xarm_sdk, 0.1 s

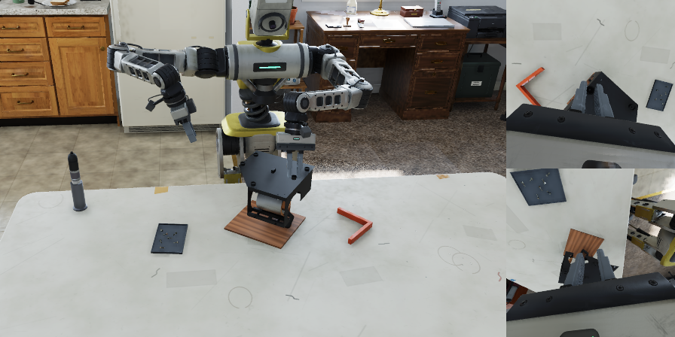R 378 -294 294, 1 34 -94, -100 4 0, 24. L 571 -10 250, 33 -5 -94, -15 -99 0, 15. Base. Camera 1886 -377 1037, -85 16 -49, 17 99 3
right.set_servo_cartesian([377.7, -293.7, 294.2, 179.7, 20.0, -92.3])
right.set_gripper_position(189)
left.set_servo_cartesian([571.2, -10.0, 249.7, -179.9, -19.6, -8.7])
left.set_gripper_position(118)
base.move(0.0, 0.0, 0.0)

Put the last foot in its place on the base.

right.set_servo_cartesian([377.5, -293.7, 294.4, 179.7, 20.1, -92.3])
left.set_servo_cartesian([576.8, -33.2, 238.7, -180.0, -20.3, -10.7])
left.set_gripper_position(2)
